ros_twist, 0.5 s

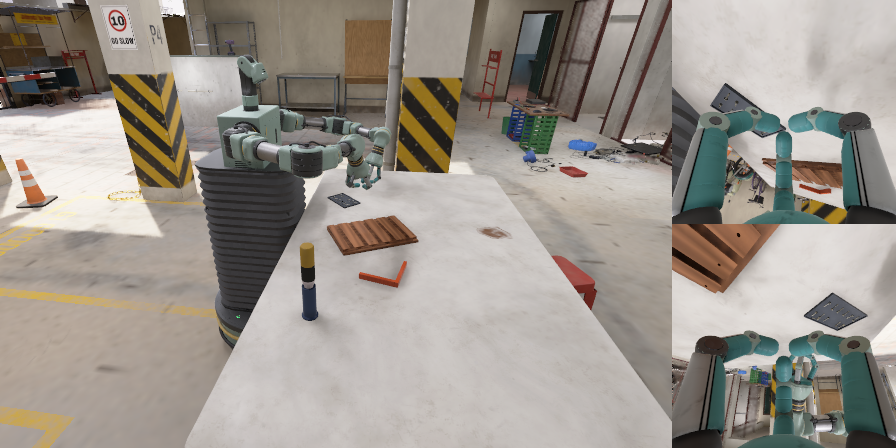R 496 -44 156, 14 51 -85, -72 64 26, 14, tips 0 -15 133, 13 7 133, -13 7 133. L 504 224 66, -27 -32 -91, 83 40 -38, 12, tips 0 14 133, 12 -7 133, -12 -7 132. Base. Camera 585 -1430 702, -13 88 -47, 99 14 0

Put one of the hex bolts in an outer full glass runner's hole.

right_twist: {linear: {x: 0.000, y: 0.000, z: 0.000}, angular: {x: 0.00, y: 0.00, z: 0.00}}
right_gripper: {position: 0.014}
right_thumb: {thumb_x: 0.000, thumb_y: 0.000, thumb_z: 0.000}
right_index: {index_x: 0.000, index_y: 0.000, index_z: 0.000}
right_middle: {middle_x: 0.000, middle_y: 0.000, middle_z: 0.000}
left_twist: {linear: {x: -0.130, y: -0.102, z: -0.013}, angular: {x: 0.02, y: -0.43, z: -1.44}}
left_gripper: {position: 0.012}
left_thumb: {thumb_x: 0.000, thumb_y: 0.000, thumb_z: 0.000}
left_index: {index_x: 0.000, index_y: 0.000, index_z: 0.000}
left_middle: {middle_x: 0.000, middle_y: 0.000, middle_z: 0.000}
cmd_vel: {linear: {x: 0.000, y: 0.000}, angular: {z: 0.000}}
